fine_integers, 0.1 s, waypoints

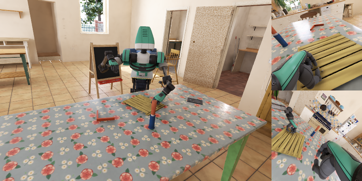R 552 -241 1009, 21 15 -97, 79 55 25, 1, tips 18 35 106, 18 59 108, 6 44 74, -10 40 66, -21 39 59. L 651 129 779, -25 -31 -92, -77 64 0, 4, tips 18 -33 107, 18 -60 108, 7 -44 73, -10 -41 65, -21 -39 58. Base. Camera 1931 0 1424, -92 -3 -38, -6 100 6
55239,-24062,100870,13925,26637,3423,149,1778,3488,10619,1822,5908,10822,632,4368,7421,-963,4000,6601,-2093,3894,5943,65137,12859,77928,11769,-24945,2486,372,1755,-3298,10706,1826,-5978,10778,656,-4361,7296,-1006,-4060,6534,-2142,-3878,5848,0,0,0

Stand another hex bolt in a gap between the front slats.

55261,-24000,100819,13730,26772,3416,154,1770,3415,10628,1821,5898,10814,601,4369,7380,-974,4055,6523,-2080,3889,5942,64671,14152,79373,11769,-24940,2496,0,1755,-3698,10506,1826,-5578,10678,656,-4361,7196,-1006,-4060,6434,-2142,-3978,5848,-8,41,-3
